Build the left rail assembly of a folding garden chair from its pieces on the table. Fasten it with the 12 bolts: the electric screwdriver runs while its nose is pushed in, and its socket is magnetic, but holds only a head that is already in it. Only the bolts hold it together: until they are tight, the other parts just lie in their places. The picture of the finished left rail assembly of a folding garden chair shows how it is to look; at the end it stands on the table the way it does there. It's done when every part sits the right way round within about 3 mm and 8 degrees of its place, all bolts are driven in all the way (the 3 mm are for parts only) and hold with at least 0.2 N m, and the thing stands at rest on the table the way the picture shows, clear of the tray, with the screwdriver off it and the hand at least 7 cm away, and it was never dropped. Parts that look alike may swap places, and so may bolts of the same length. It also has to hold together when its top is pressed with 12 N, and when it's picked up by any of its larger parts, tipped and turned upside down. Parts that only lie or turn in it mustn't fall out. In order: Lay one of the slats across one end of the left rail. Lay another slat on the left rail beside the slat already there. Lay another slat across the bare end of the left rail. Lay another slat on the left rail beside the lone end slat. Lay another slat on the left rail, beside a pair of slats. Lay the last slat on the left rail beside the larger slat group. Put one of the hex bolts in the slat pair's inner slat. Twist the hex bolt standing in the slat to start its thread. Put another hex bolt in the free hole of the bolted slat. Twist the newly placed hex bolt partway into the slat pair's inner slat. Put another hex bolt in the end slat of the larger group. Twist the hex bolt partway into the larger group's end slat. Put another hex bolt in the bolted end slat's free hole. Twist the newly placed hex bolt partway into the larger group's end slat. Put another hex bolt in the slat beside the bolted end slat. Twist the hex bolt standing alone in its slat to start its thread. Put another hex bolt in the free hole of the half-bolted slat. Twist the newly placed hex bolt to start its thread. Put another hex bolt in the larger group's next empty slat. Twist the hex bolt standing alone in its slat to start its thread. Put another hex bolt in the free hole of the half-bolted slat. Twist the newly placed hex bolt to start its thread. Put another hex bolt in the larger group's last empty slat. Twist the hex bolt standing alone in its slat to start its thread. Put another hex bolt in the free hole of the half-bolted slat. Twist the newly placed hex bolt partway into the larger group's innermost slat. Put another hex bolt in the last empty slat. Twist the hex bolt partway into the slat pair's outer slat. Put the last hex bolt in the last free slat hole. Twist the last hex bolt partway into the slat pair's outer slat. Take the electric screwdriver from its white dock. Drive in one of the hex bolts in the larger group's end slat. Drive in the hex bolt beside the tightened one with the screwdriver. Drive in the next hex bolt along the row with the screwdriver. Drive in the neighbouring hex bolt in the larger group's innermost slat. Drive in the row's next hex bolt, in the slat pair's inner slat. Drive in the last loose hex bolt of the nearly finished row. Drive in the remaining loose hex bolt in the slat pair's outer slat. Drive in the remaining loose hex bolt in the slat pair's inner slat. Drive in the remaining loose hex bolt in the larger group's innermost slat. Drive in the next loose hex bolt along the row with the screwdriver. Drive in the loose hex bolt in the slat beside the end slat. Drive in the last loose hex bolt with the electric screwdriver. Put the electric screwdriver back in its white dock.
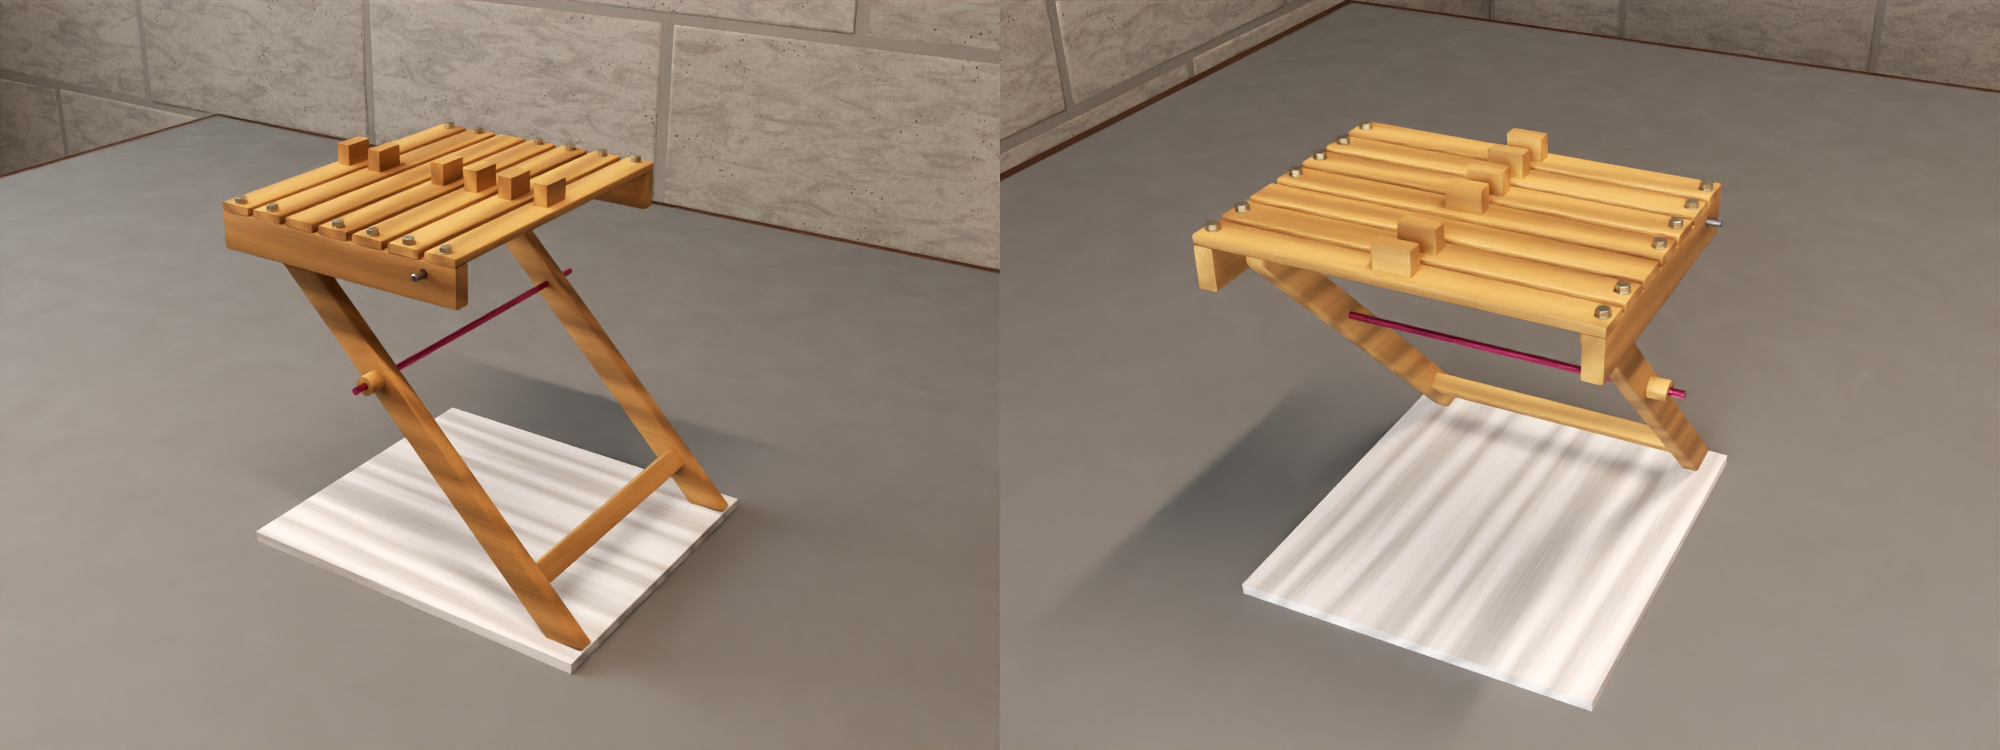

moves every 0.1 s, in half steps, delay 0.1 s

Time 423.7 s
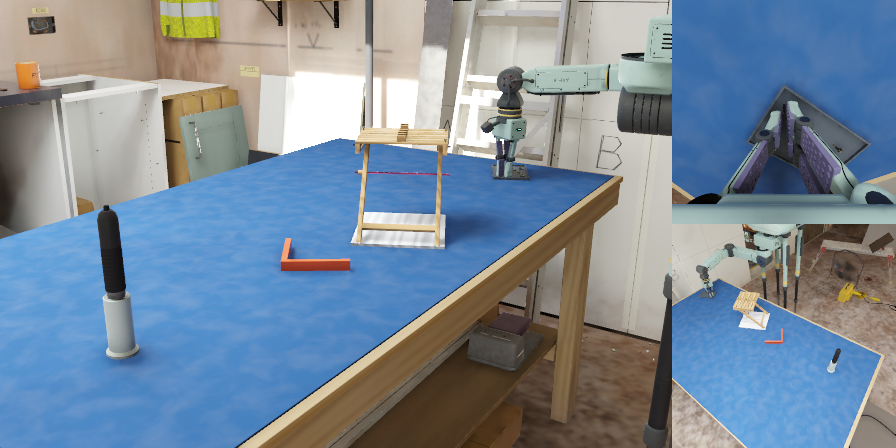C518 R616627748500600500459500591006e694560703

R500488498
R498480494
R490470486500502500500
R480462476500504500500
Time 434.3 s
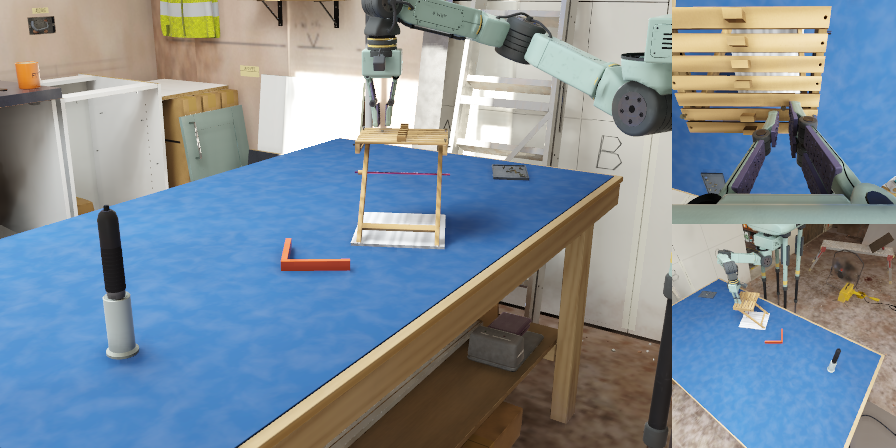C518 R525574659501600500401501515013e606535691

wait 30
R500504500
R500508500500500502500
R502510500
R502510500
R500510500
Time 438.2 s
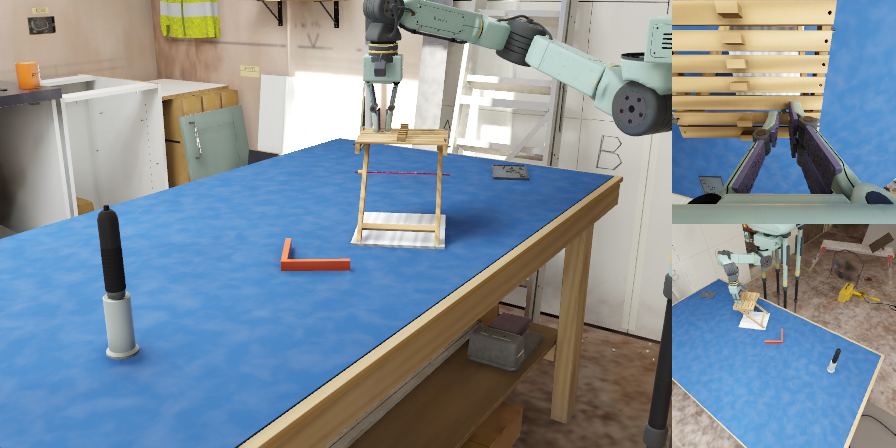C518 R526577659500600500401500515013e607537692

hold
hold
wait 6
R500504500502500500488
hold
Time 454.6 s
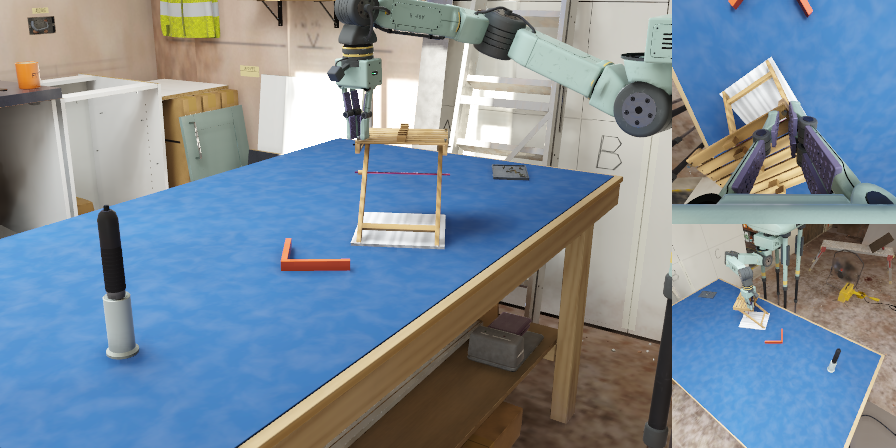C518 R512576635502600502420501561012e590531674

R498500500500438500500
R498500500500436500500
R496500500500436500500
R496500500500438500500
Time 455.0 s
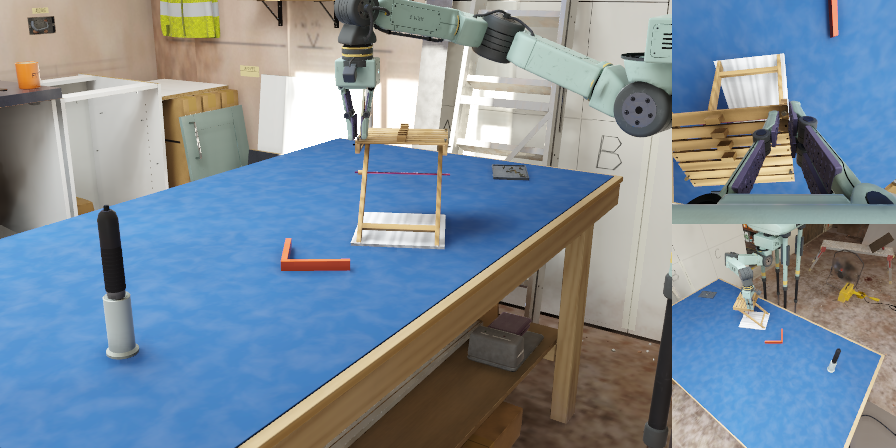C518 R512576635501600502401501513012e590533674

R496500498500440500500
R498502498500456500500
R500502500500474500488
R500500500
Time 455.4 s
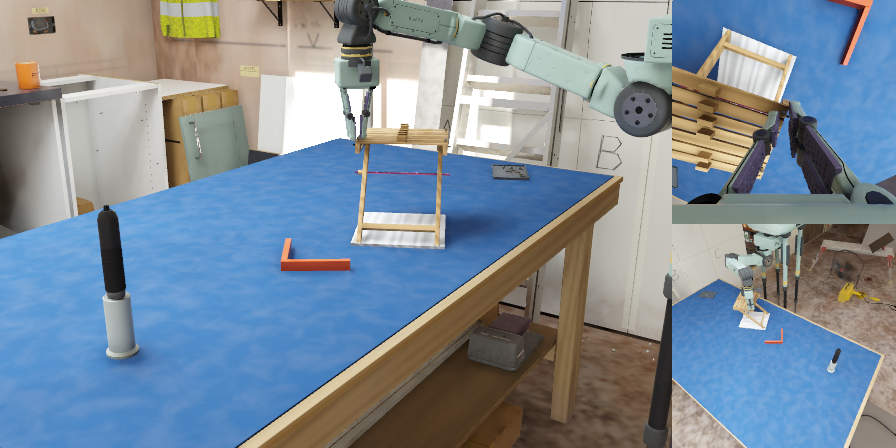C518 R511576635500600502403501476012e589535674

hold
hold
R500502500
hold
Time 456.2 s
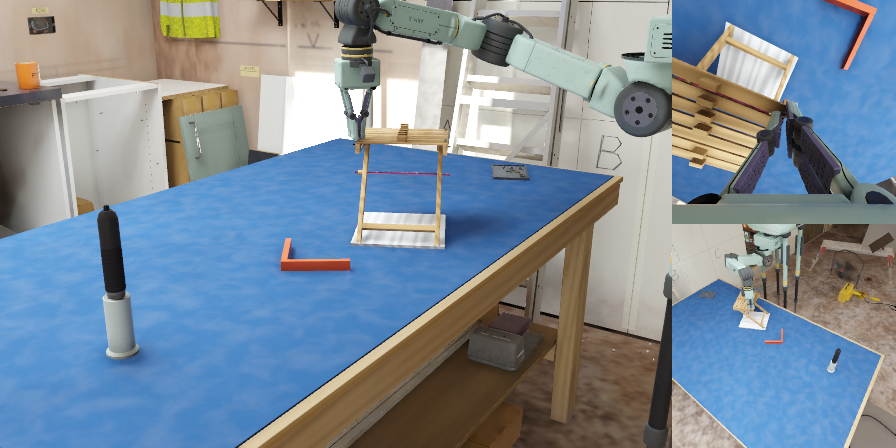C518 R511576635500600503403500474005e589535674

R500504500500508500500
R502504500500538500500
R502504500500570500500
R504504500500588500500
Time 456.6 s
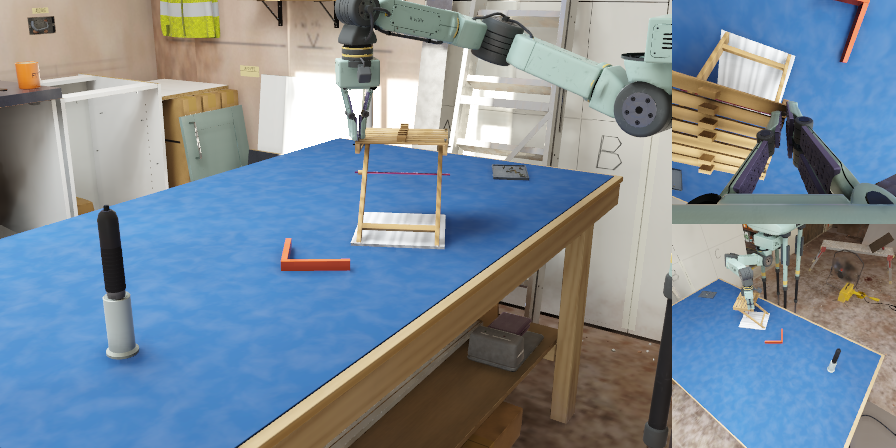C518 R511576635500600503400500500005e590534674

R504504500500588500500
R504504498500588500500
R504504498500590500500
R504504498500592498500
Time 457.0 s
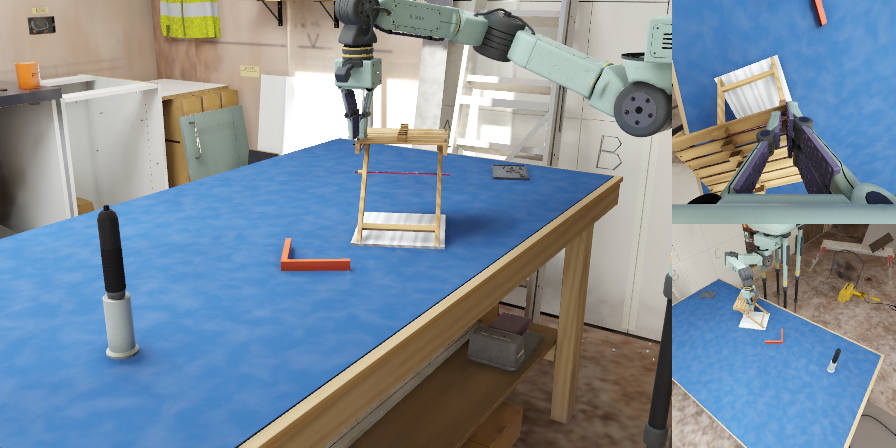C518 R512576635501600502420500559005e590531674

R502504496500592498500
R502506496500590498500
R502504496500590500500
R502504496500590500500
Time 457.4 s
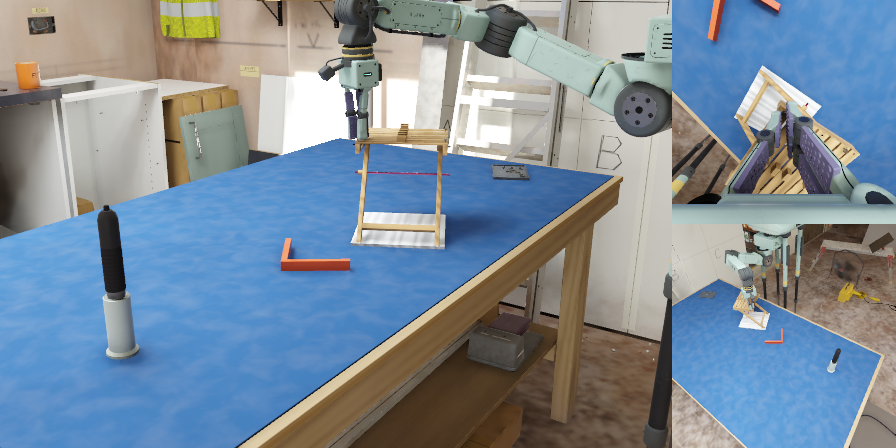C518 R513576634503600500473500596005e591529673

R500504496500590500500
R500506496500588498500
R500506496500582498500
R500506498500550500500
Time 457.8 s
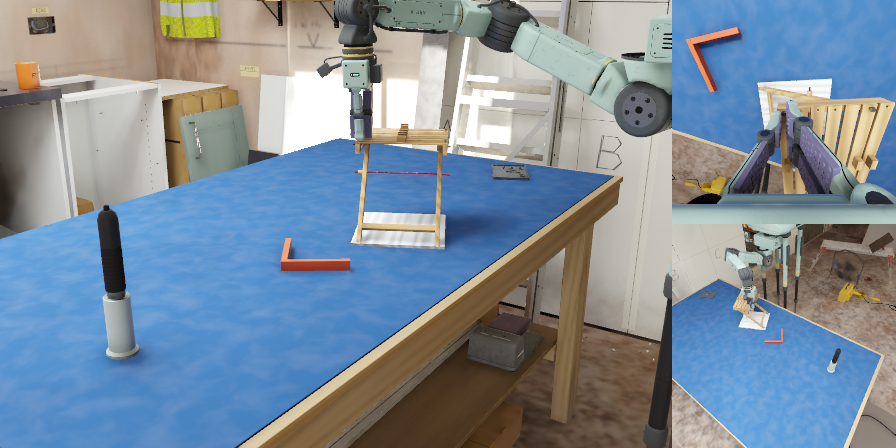C518 R513576633503600499534500594005e592526672

R500506498500518500500
R500506500500504498500
hold
hold
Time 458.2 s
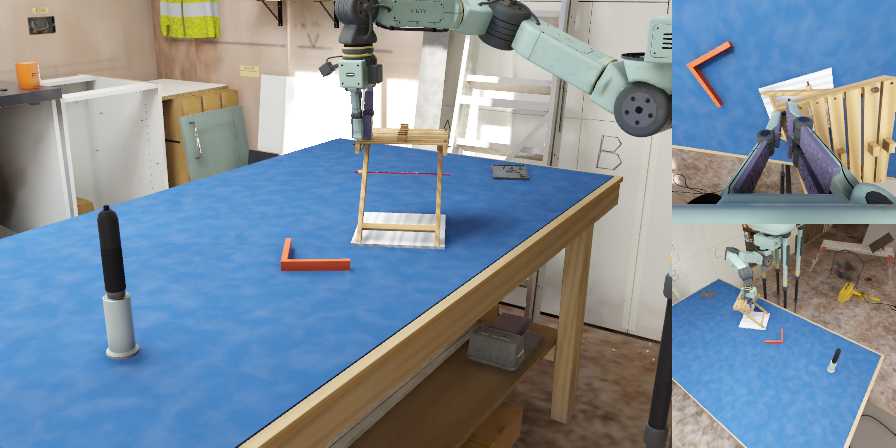C518 R513576633503600499542500591005e592525672

hold
hold
hold
R500506500500500500514
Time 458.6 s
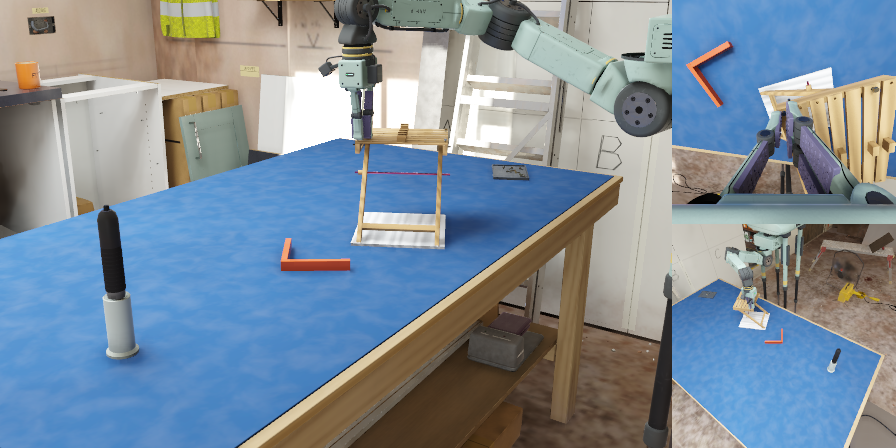C518 R513576633503600499542500591005e592525672

R500506500500500500506
hold
hold
hold
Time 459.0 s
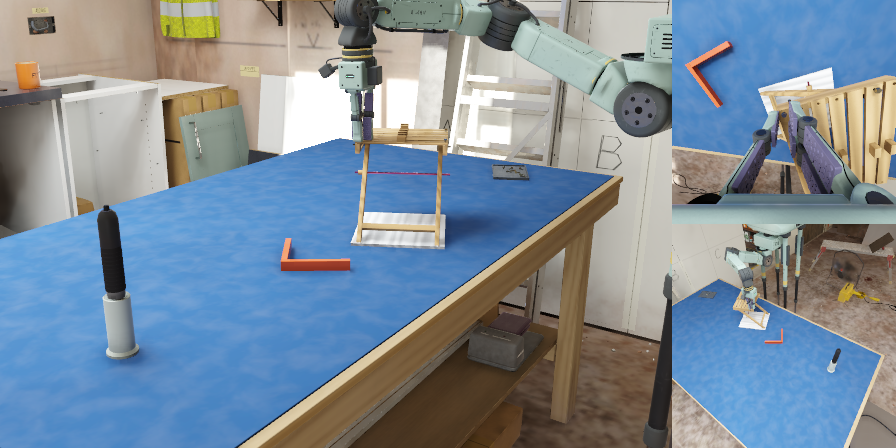C518 R513577633503600499542500591012e592525672

R500498500500490500500
R500496502500474500500
R500496502500454500500
R500498504500440500500
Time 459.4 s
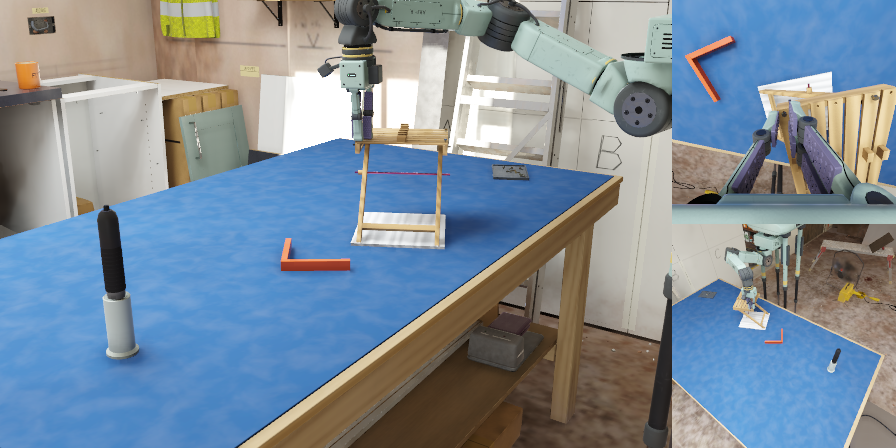C518 R513576634503600499525500597012e592526672

R500500502500430500500
R500500504500428500500
R500502502500430500500
R500500504500430500500
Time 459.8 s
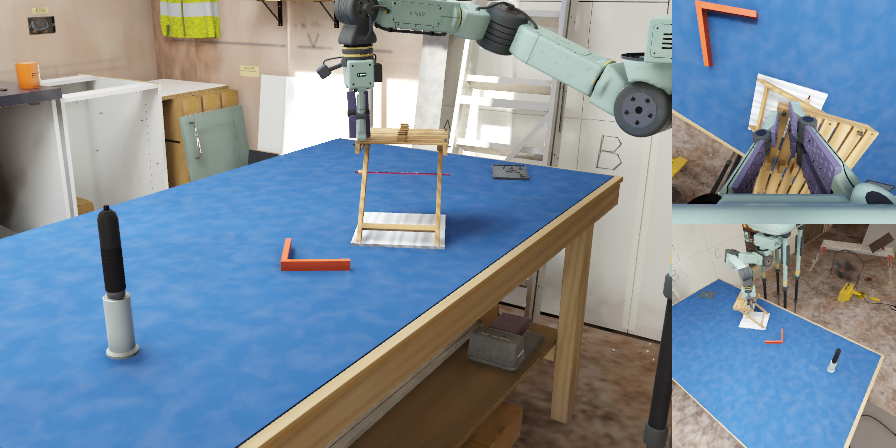C518 R513576634503600500481500598012e591528673

R500500504500430500500
R498500504500428500500
R498500502500428500500
R498500502500430500500
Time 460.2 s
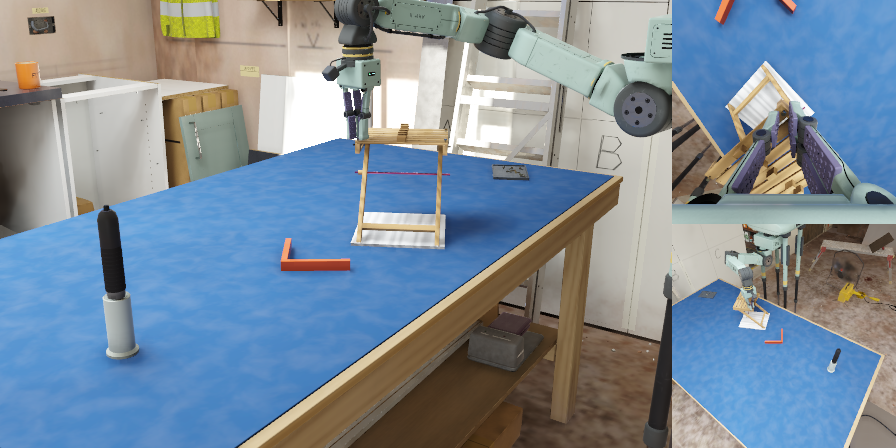C518 R512576635502600502430500571012e590531674

R496500502502430500500
R496500502500428500500
R496502500500428500500
R498502502500428500500
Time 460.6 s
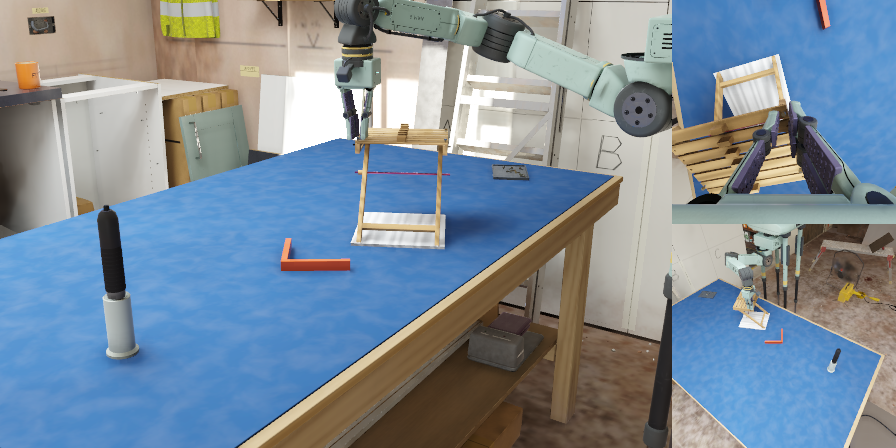C518 R512576635501600503404500527012e590533674

R498500500500430500500
R496498500500432500500
R496500500500446500500
R498502500500466500488
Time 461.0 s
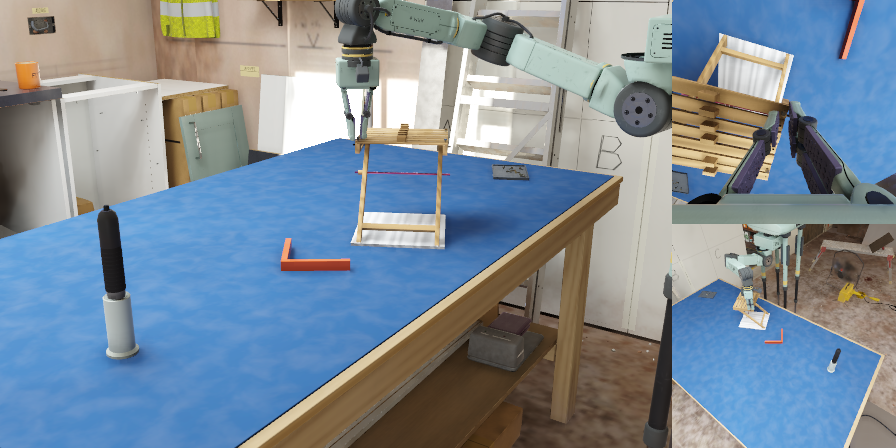C518 R511576635500600503402500481012e589535674

R500500500500484500500
hold
hold
R500500500
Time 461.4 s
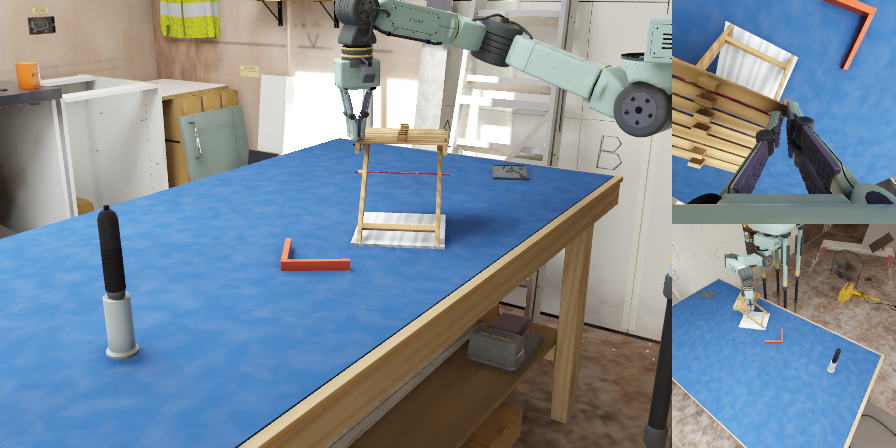C518 R511576635499600502404500474007e589535675

R500502500
R500506500
hold
R500508500500502500500
R500506500500528500500
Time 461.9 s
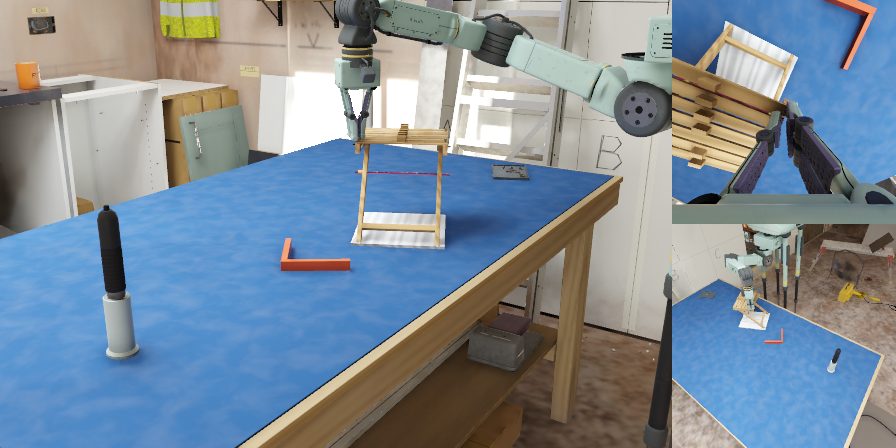C518 R511576635499600502403500474006e589535675

R502506500500562500500
R504504500500584500500
R504504498500588500500
R504506498500590500500
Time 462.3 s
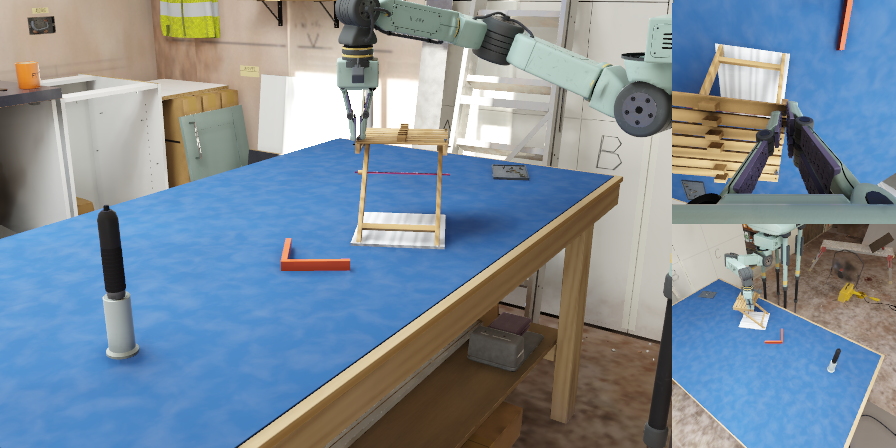C518 R512576635500600503402500519006e590533674

R502506498500590500500
R502504498500590500500
R502504496500590500500
R502506496500592500500
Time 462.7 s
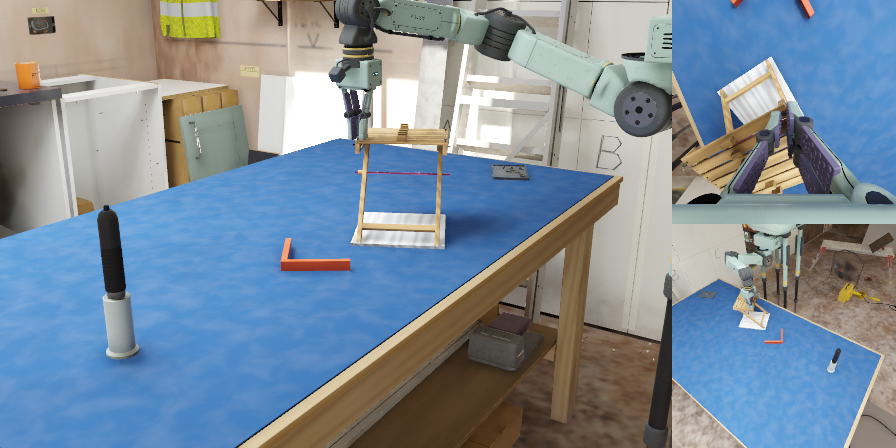C518 R512576635502600502433500574006e591531674

R500506496500590500500
R500506496500590500500
R500506496500592500500
R498506496500590500500
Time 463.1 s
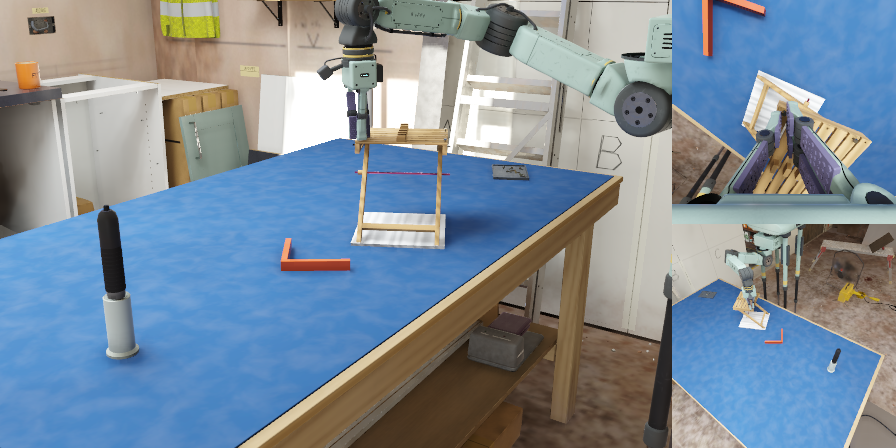C518 R513576634503600501483499599006e591528673

R498504496500586500500
R498502498500562500500
R498498500500526500500
hold
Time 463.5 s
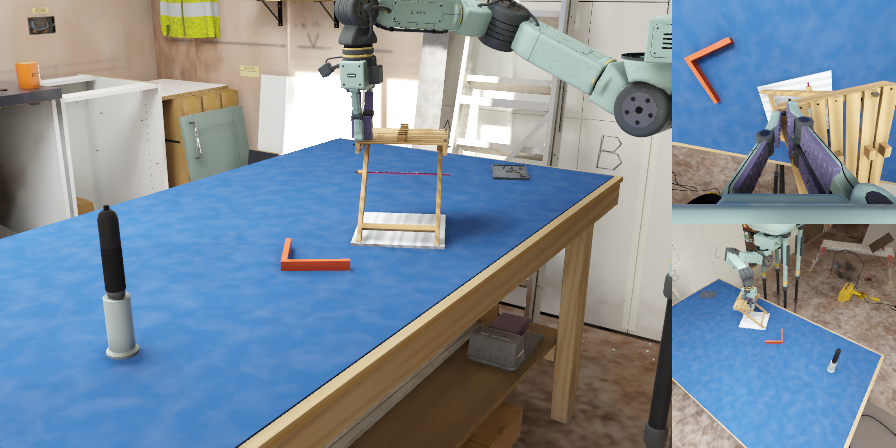C518 R513576633503600500539499592006e592526672

hold
hold
hold
hold
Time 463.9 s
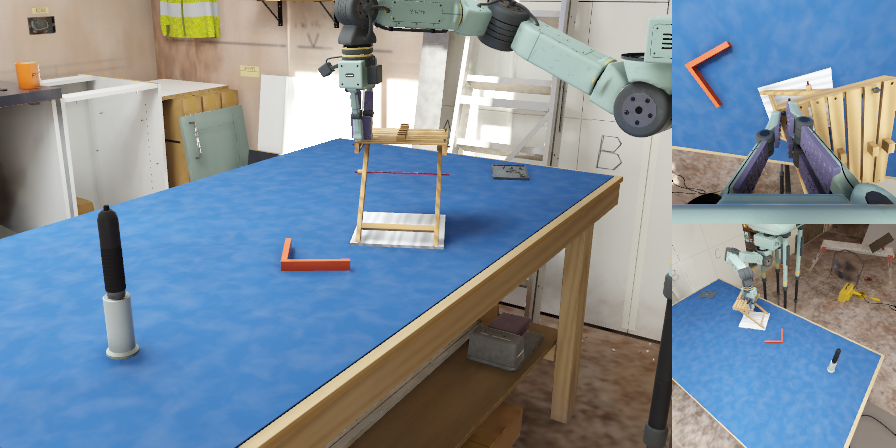C518 R513576633503600500542499591006e592526672

hold
hold
hold
R500500500
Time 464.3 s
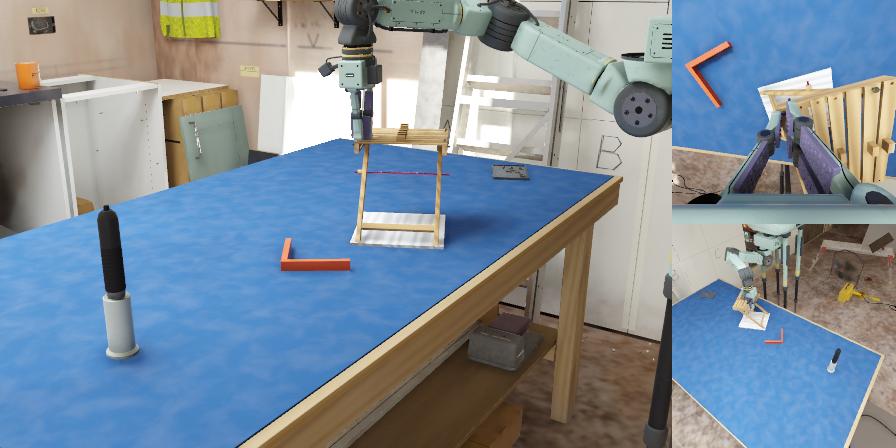C518 R513576633503600500541499591005e592526672

R500502500498500500500
R500502500498500500514
R500502500500500500506
hold
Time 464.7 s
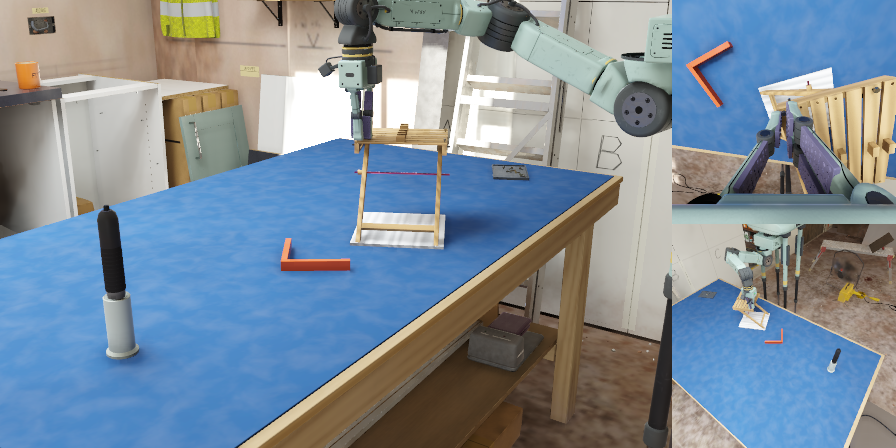C518 R512576633503600499542500591008e592526672

R500500500
R500496500500494500500
R500494502500480500500
R500496502500462500500
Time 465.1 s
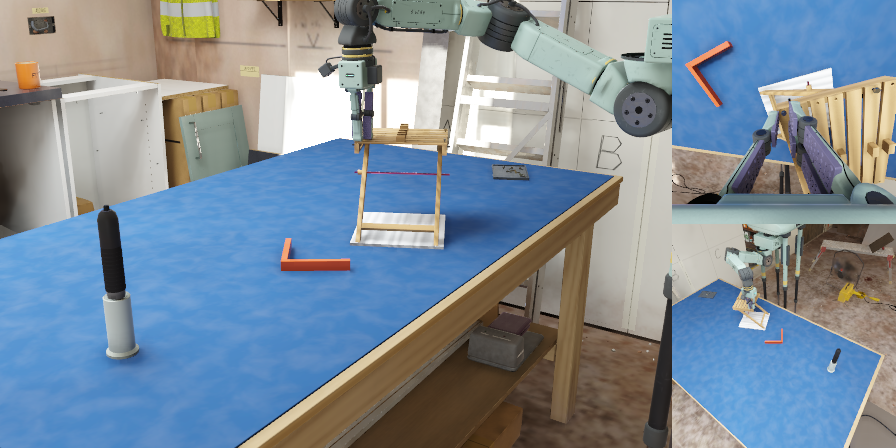C518 R512576633503600499538500592012e592526672

R502498502500444500500
R502500502500434500500
R500500504500428500500
R500502504500430500500
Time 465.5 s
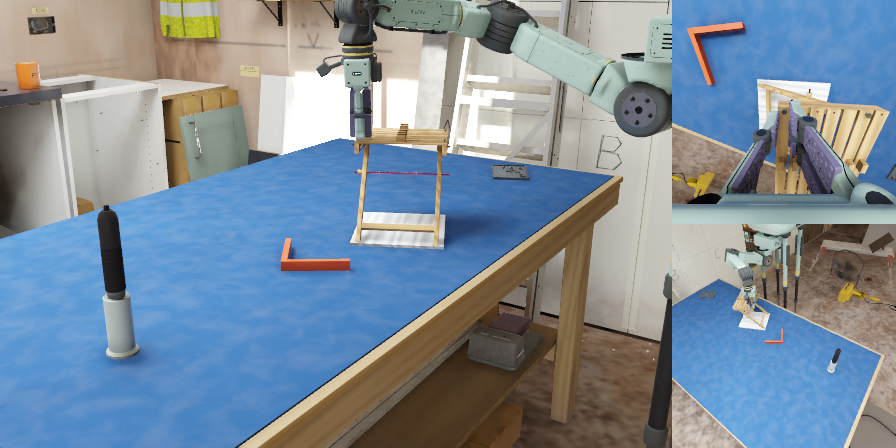C518 R513576634503600500504500600012e591527673

R498500504500428500500
R498500504500428500500
R498500504500430500500
R498502502500430500500
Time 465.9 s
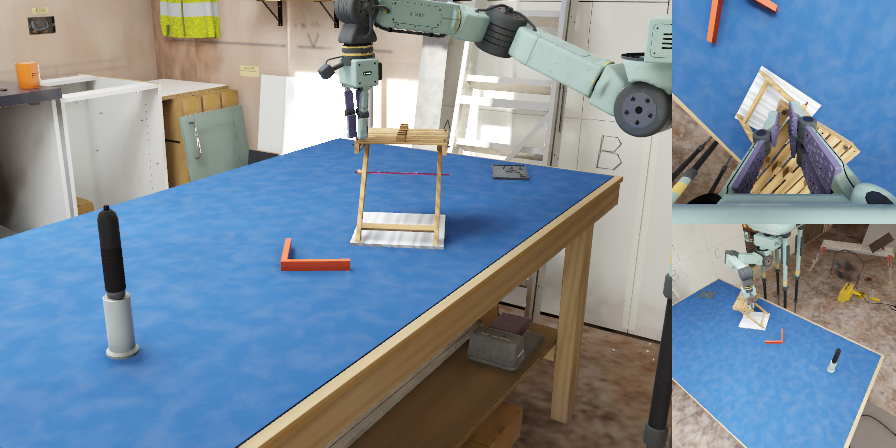C518 R512576635502600501448500585012e591530674

R498500502500430500500
R498500502500430500500
R498500502500428500500
R496500502500430500500
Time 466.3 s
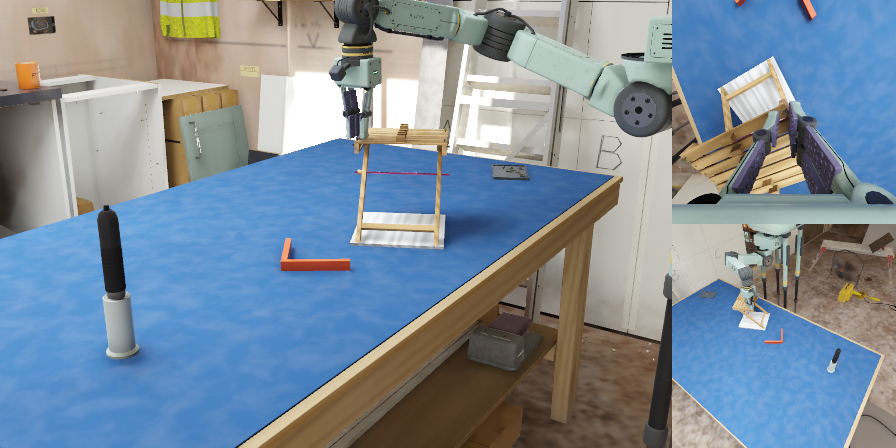C518 R512576635501600502413500549012e590533674

R496500500500430500500
R496500500500428500500
R498500500502430500500
R498500500500442500500
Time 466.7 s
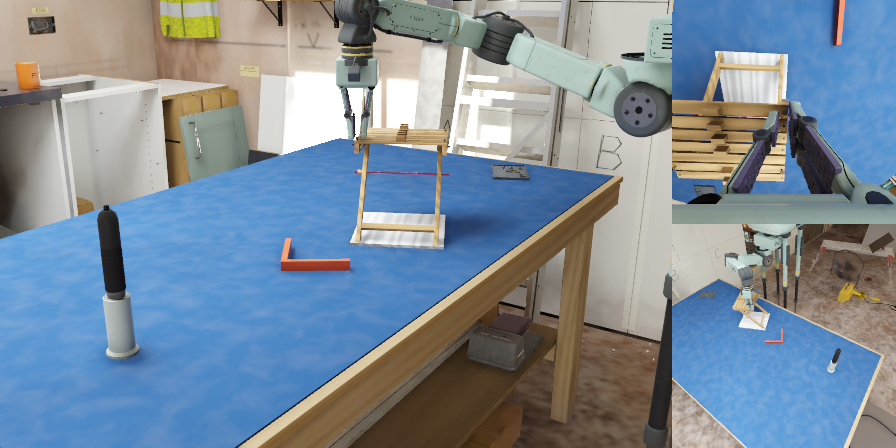C518 R511576636500600502400500499012e589534674

R498500500500460500500
R498500500500480500488
hold
R500500500
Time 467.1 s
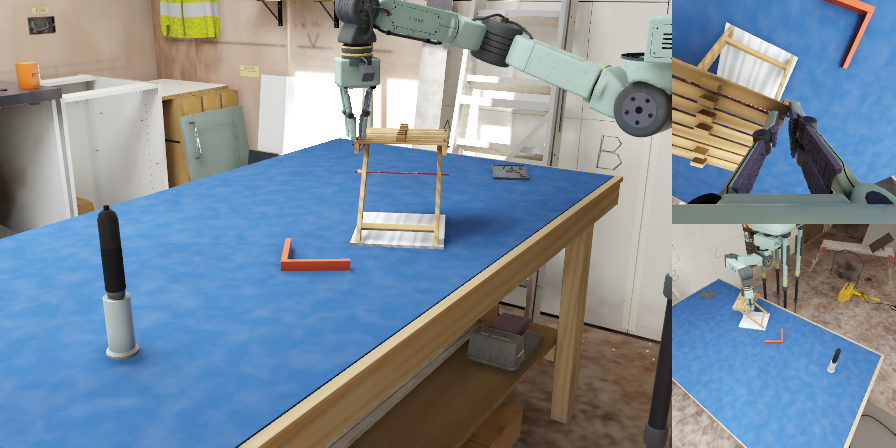C518 R511576635499600502403500474012e589535674

hold
hold
hold
hold
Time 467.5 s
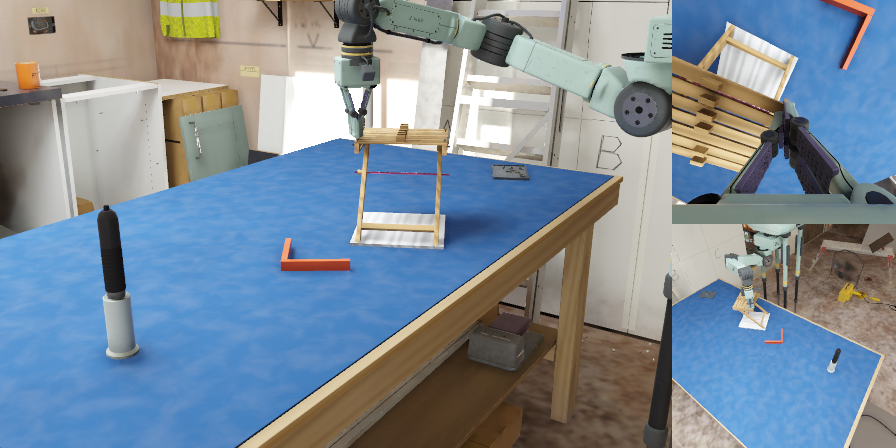C518 R511575635499600502404500474000e589535674

hold
R500504500
hold
hold
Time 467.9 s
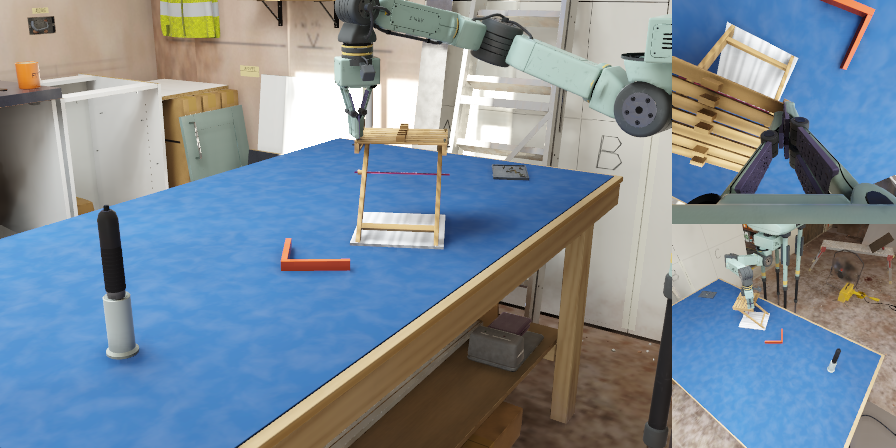C518 R511575635499600502403500474000e589535674

hold
R500504502500518500500
R502504502500554500500
R504504502500580500500
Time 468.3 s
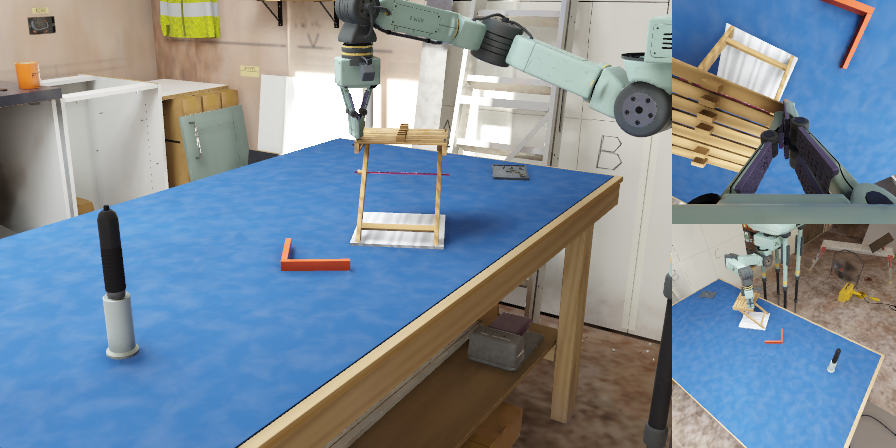C518 R511575635500600502401500483000e589534674

R504504500500588498500
R504504500500592498500
R504504498500590500500
R504504498500592500500
